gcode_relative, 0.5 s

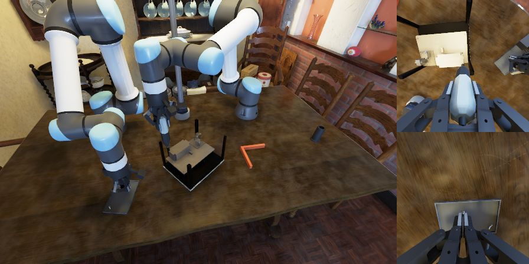R 513 -291 818, -1 -3 -100, 94 -33 0, 2. L 390 -114 1013, 0 3 -100, 50 -86 -3, 32. Camera 957 -89 1446, -74 15 -66, 20 98 0

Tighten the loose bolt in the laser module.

T1 G91 G1 X0.0 Y0.0 Z0.0 A0.0 B0.0 C0.0 S0.0
T2 G91 G1 X0.2 Y-0.3 Z4.9 A0.0 B0.0 C0.0 S22.5
